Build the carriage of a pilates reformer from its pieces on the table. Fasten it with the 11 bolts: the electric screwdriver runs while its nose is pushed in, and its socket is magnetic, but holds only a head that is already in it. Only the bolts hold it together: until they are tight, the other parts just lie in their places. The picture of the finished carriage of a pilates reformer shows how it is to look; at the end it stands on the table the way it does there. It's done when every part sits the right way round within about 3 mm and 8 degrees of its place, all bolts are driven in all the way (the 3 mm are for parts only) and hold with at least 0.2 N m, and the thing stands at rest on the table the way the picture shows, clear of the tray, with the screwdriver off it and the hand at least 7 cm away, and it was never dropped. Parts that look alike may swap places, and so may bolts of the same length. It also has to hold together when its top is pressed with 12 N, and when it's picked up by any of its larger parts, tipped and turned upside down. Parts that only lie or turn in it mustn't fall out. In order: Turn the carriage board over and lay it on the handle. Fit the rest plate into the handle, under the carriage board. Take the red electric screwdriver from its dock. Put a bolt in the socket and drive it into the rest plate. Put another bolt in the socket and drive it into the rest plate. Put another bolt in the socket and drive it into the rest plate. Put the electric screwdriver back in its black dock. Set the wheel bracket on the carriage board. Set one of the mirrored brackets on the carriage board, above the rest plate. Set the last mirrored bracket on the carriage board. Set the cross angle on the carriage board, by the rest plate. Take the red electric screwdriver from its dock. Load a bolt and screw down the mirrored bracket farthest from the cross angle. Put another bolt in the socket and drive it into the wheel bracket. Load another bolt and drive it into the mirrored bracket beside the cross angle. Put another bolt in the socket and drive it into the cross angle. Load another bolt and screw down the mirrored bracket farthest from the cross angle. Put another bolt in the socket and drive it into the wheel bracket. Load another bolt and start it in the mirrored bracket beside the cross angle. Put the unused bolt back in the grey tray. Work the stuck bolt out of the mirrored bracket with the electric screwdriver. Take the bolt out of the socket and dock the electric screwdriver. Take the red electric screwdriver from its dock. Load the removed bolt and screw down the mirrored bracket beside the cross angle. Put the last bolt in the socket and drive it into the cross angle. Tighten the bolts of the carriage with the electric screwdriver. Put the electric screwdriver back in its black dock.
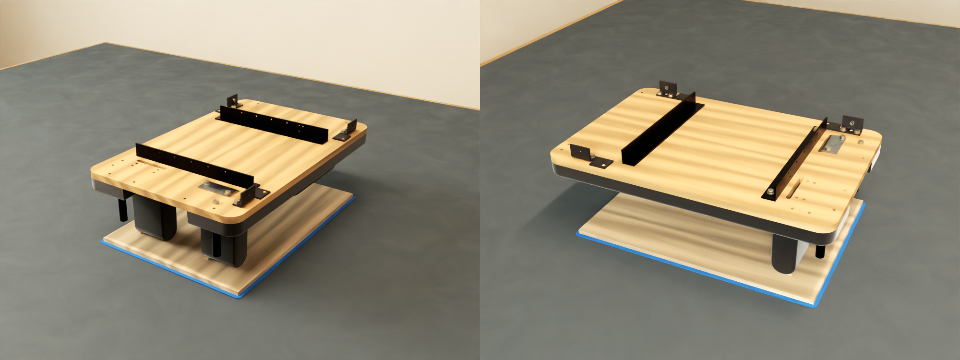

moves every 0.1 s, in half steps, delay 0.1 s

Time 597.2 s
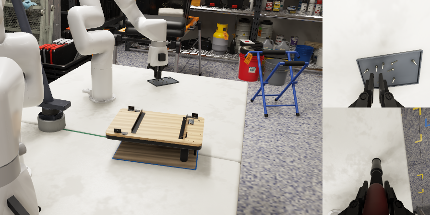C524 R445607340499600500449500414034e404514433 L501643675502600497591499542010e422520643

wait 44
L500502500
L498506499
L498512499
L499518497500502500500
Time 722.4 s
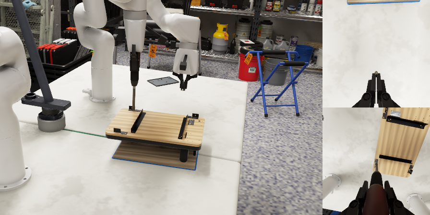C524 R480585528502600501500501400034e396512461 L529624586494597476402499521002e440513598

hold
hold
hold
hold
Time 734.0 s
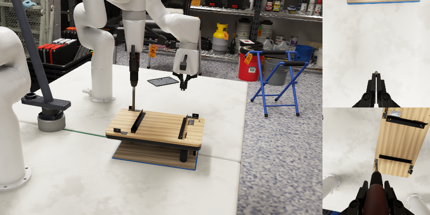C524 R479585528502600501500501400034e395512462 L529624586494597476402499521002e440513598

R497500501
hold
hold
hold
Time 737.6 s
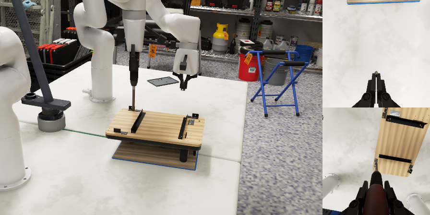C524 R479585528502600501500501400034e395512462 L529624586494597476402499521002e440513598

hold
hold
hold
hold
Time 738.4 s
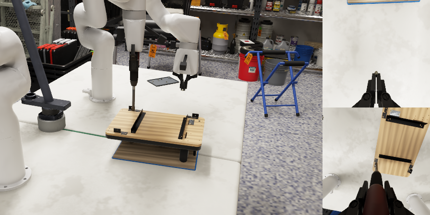C524 R479585528502600501500501400034e395512462 L529624586494597476402499521002e440513598

hold
hold
hold
hold
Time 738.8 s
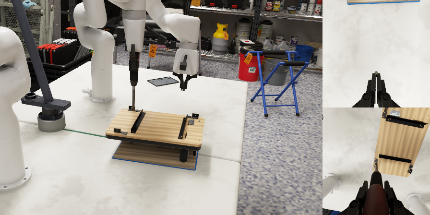C524 R479585528502600501500501400034e395512462 L529624586494597476402499521002e440513598

hold
hold
hold
hold
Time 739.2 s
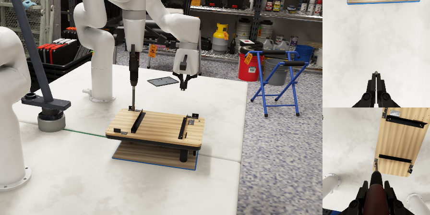C524 R479585528502600501500501400034e395512462 L529624586494597476402499521002e440513598

hold
hold
hold
hold
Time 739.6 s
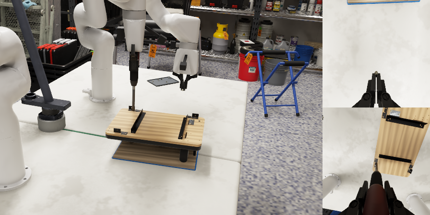C524 R479585528502600501500501400034e395512462 L529624586494597476402499521002e440513598

hold
hold
hold
hold
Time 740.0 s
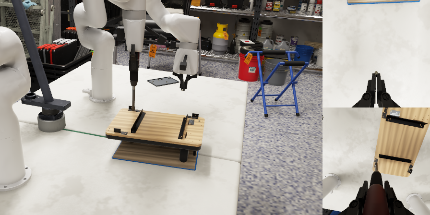C524 R479585528502600501500501400034e395512462 L529624586494597476402499521002e440513598

hold
hold
hold
hold
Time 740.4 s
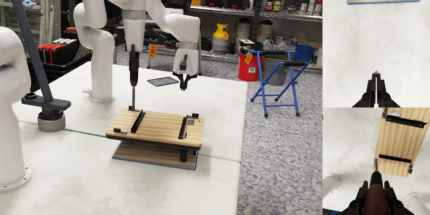C524 R479585528502600501500501400034e395512462 L529624586494597476402499521002e440513598

hold
hold
hold
hold
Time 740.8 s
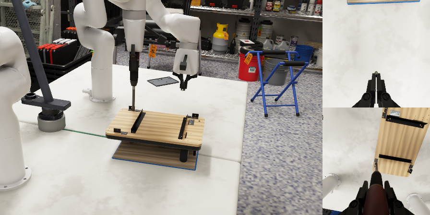C524 R479585528502600501500501400034e395512462 L529624586494597476402499521002e440513598

hold
L501500494497500501500
R499498502 L504498481495502501500
R499494502 L509494464489504503500
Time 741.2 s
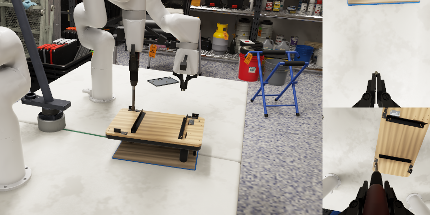C524 R479585528502600501500501400034e395512462 L529624584493596474402499521002e441512598

R500490500 L516492444484506504500
R500482500 L521490427476508505500
R499474502 L522488409473510507500
R504468500 L523486398469510510500
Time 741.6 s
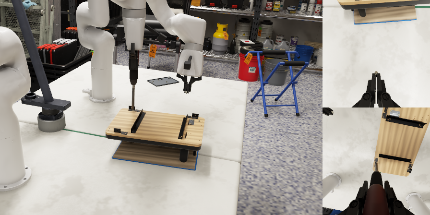C524 R479582528501600501500501400034e395512462 L533622569488591460404499527002e451512608

R510468494 L523488396468510512500e585524576
R522462485 L515488396466510511500
R537460475501500498500 L501490402465510512500
R553460468 L482488414464510511500
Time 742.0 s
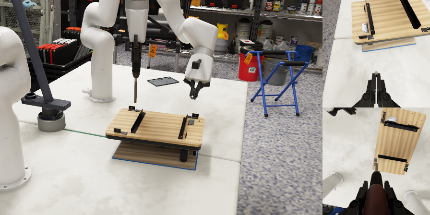C524 R483575525502600502500502400034e397512461 L536620548477578441406498535002e468518622

R571462460 L461484423462512515500e545530537
R578468457499500497500 L441482430461512517500
R575474457 L424482436460512518500
R560478467 L417486444464512519500e532532537
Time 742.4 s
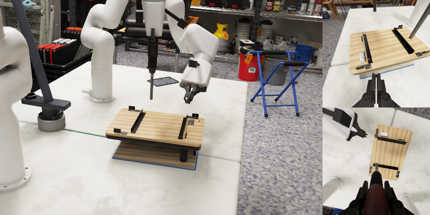C524 R498568517503600502500502400034e407513459 L525617533464556425410499543002e476525631

R545484473501500498500 L423490445470512517500
R528490484501500498500 L436498450476508514500e535532515
R512494495 L451504456483506509500
R503498499 L467508465
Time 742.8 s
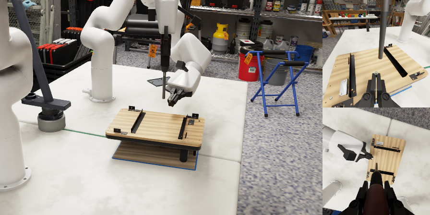C524 R505566513504600502500502400034e412513457 L511616520453536419413499550002e483531635

L480508475497500501500
L488504484
L497502494
hold
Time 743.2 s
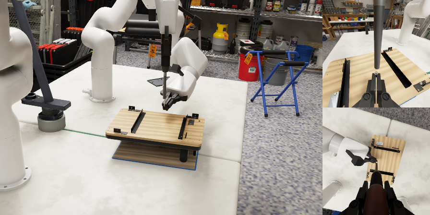C524 R505566513504600502500502400034e412513457 L509617518454536419413499550002e485533634

hold
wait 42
L500498500
L500494500
L499490502
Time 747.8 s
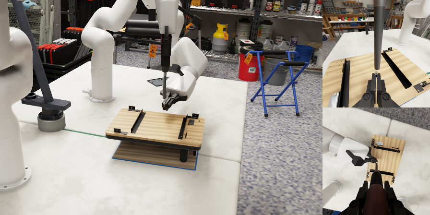C524 R505566513504600502500502400034e412513457 L509616518454536419413499549002e484533634

L499488502
L499488502
L499490502
L500492500
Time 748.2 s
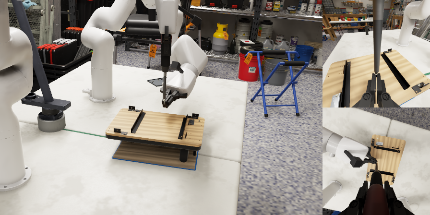C524 R505566513504600502500502400034e412513457 L509614518454536419413499549002e483531635

L500496500
hold
L500498500
L500498500
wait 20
L500500500499500502500
hold
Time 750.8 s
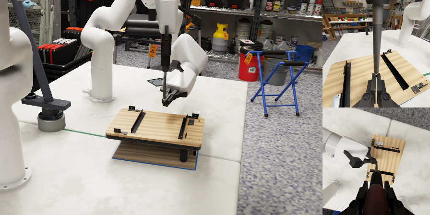C524 R505566513504600502500502400034e412513457 L509613518454536419413499549002e482531635

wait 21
L501498498
L499498497
hold
hold
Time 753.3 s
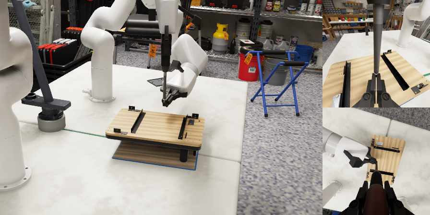C524 R505566513504600502500502400034e412513457 L509613518453536419413499549002e483531635

hold
R500500500500504500500 L501498503
R500500500500518500500 Le494494494
R500500500500534500500
R500500500500542500500
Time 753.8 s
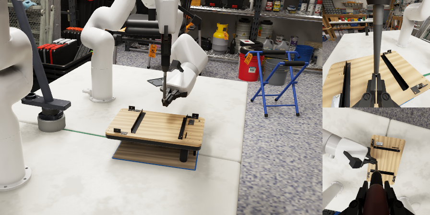C524 R505566513504600502491502400034e412513457 L509613518453536419413499550002e482530634

R500498500502546501500
R500500500502548501500
R500500500502548501500
R499500502500546500500
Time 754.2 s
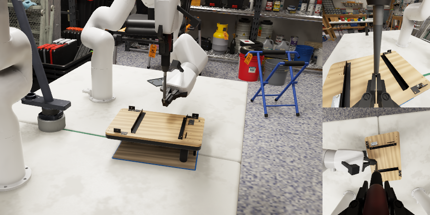C524 R505566514504600501458503409034e412513458 L509613518453536419413499550002e482530634

R500498500502546501500
R500496500502546501500
R500498500502546501500
R499498502502544501500
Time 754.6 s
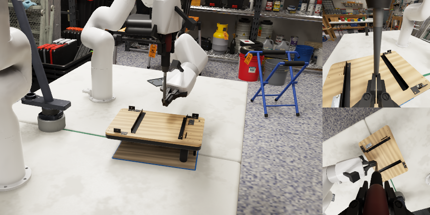C524 R505566514504600501430504429034e413513458 L509613518453536419413499550002e482530634

R499498502501542503500
R500496500501538503500
R497496501502532501500
R497496501502520501500
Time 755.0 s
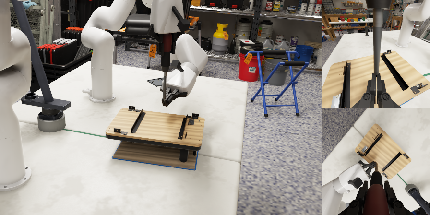C524 R505566514504600500412503452034e413514458 L509613518453536419413499550002e482530634

hold
hold
hold
hold
hold
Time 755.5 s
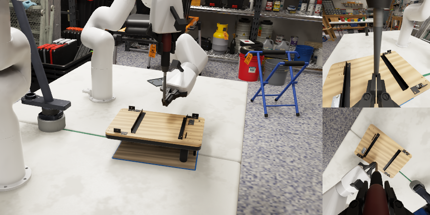C524 R505566514504600500410504457034e413514458 L509613518453535419413499550002e482530634

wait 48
L501498498
L501500498503500499514
L501500498501500498503
L500500500500500500500
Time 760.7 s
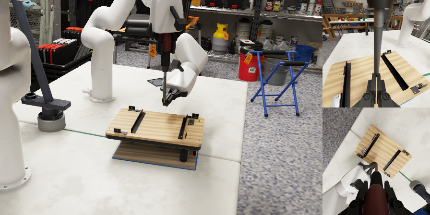C524 R505566515504600500410503457034e413514458 L509613518454536419413499550011e482530634

hold
hold
L503496506
L509492517
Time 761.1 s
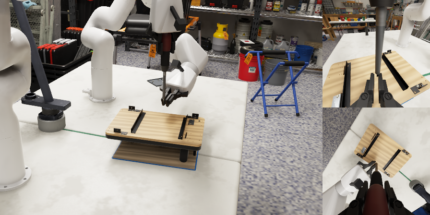C524 R505566515503600500410503457034e413514458 L509613518453536419413499550008e482530634

L519488531
R503498499 L522486542501500498500
R511502501500490500500 L527488557506498497500
R521504503500476500500 L529492570513496494500e450466499
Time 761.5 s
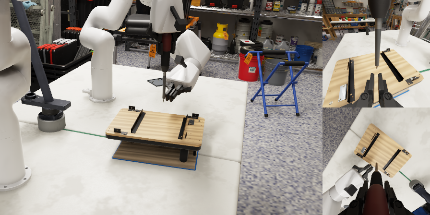C524 R506566514503600500411503455034e414514458 L513610527455538420413499549008e477527637

R535510504500460500500 L531500582519492490500
R548512504500446500500 L529506590526490487500
R558514508499434502500 L530514597532486484500e414448449
R564516509497424501500 L529518602536484481500
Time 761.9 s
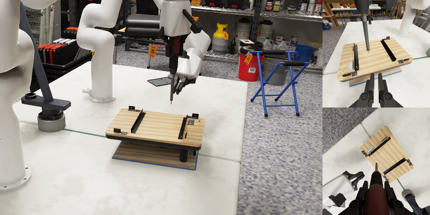C524 R515569515502600501433502426034e425518457 L520611546466556425409499541008e461518631

R567516511498422499500 L527524605539484483500
R565518512500426500500e576548504 L524530608539484488500
R556522511499434502500 L524528608542486487500
R544526507500448500500 L525522609542486487500
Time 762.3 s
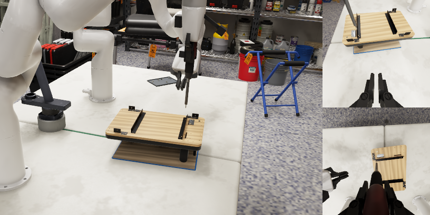C524 R530574517501600501486501401034e441527459 L525617571482581444404499528008e447513625

R531526506501464498500 L524518603542484487500
R519524504498480499500 L526518604541482489500
R507520504498490499500 L524518599540482491500
R502512501 L522516595538476494500
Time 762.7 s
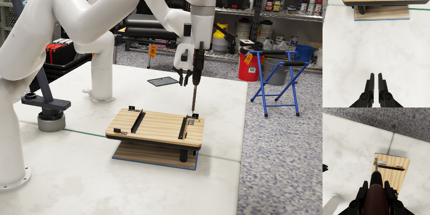C524 R533579518501600500500500400034e445531460 L530621593494595468401499514008e441513628

R499506497 L511516589532466495500
L504514583527454497500
L493514572518442501500
L491510564511432501500
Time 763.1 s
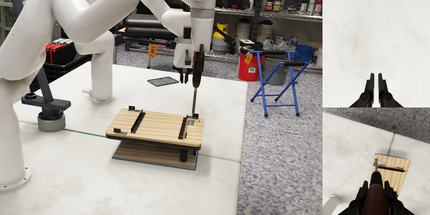C524 R533580518501600500500500400034e445531459 L530624608501599483401499484008e436513627

R500498500 L484510560506424501500
L479510557506424501500
L478510559506422501500
L482510559505420503500
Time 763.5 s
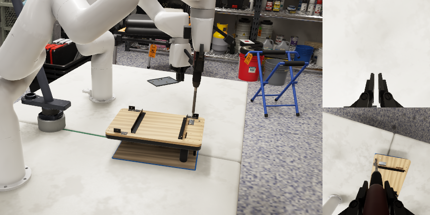C524 R533580518501600500500500400034e445531459 L526626621508599490425500434008e430513627

L482508559502420504500
L481508558502422504500
L479508557502422504500
L479510557501420505500
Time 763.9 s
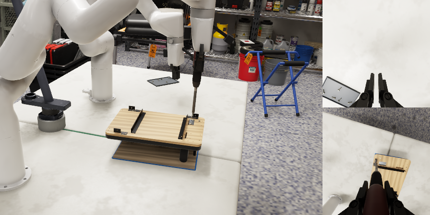C524 R533580518501600500500500400034e445531459 L521628634508600498481499402008e427513623

L478510559501420505500
L477508556501422505500
L478508554500424504500
L478510554500422504500
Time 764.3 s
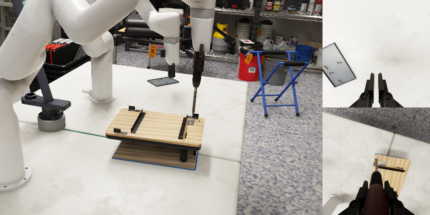C524 R533580518501600500500500400034e445531459 L516630646505600501537499407008e428512620

L478512554500420504500
L478510554498422503500
L480510555496424502500
L479510557496422502500
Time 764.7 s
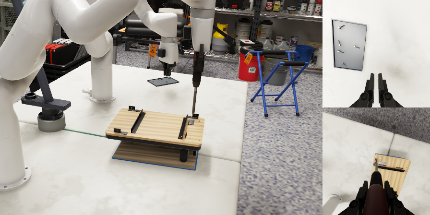C524 R533580518501600500500500400034e445531459 L512632656502600501578499437008e433512618

L479512557495422504500
L480510560496422502500
L481508558496422502500
L483510555497426501500
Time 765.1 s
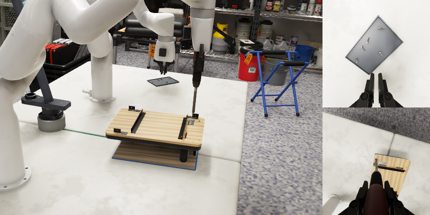C524 R533580518501600500500500400034e445531459 L507634670500600498600500498008e439512619

L484516548497436501500
L484522539497446501500
L489526528498460499500
L494528519499476497500
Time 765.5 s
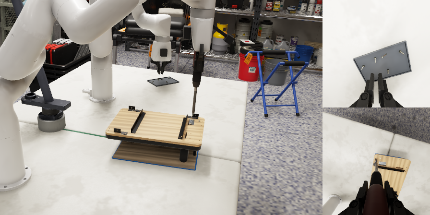C524 R533580518501600500500500400034e445531459 L504638677501600496595500531008e447512620

L498526508500490500500
L499522502
L501512498
hold
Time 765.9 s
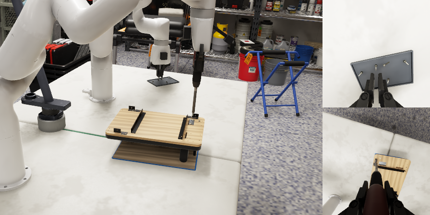C524 R533580518501600500500500400034e445531459 L504643678501600496594501535008e452513621

hold
hold
hold
hold
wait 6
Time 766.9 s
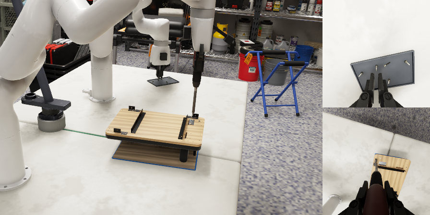C524 R533580518501600500500500400034e445531459 L504643678501600496594500535008e452513621

hold
hold
hold
hold
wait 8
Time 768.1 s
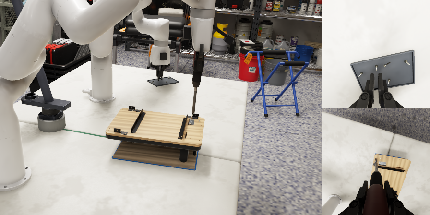C524 R533580518501600500500500400034e445531459 L504643678501600496594500535008e452513621

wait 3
R501498503
R502500504
R502502504
R502504501
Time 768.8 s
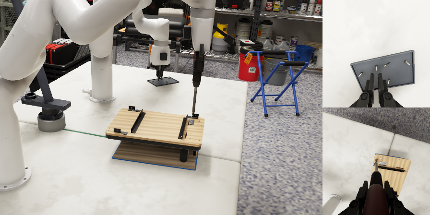C524 R533580519501600500500500400034e445531460 L504643678501600496594500535008e452513621

R501504503
R501506503
R502508501
R500508500
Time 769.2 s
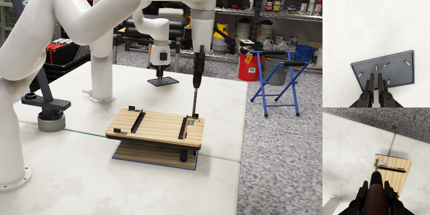C524 R534581519501600500500500400034e446531460 L504643678501600496594500535008e452513621

R500498500
hold
hold
hold
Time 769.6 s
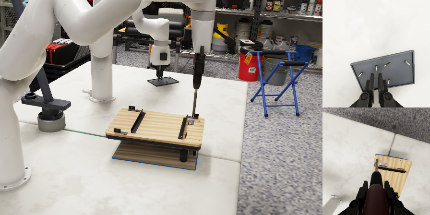C524 R534582519501600500500500400034e446531460 L504643678501600496594500535008e452513621

hold
hold
hold
hold
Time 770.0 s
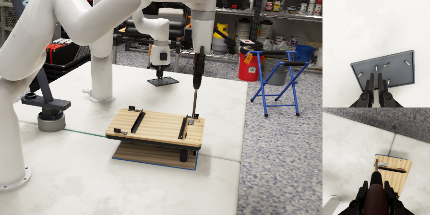C524 R534582519501600500500500400034e446531460 L504643678501600496594500535008e452513621

hold
hold
hold
hold
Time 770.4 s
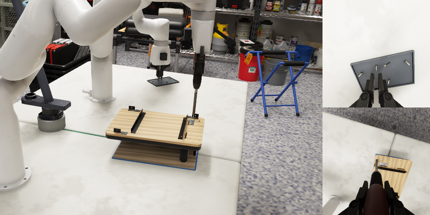C524 R534582519501600500500500400034e446531460 L504643678501600496594500535008e452513621

hold
hold
hold
hold
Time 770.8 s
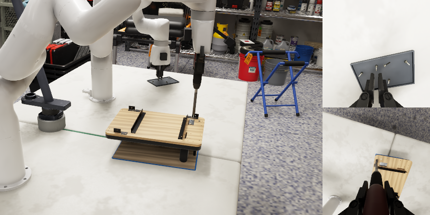C524 R534582519501600500500500400034e446531460 L504643678501600496594500535008e452513621

hold
hold
hold
hold
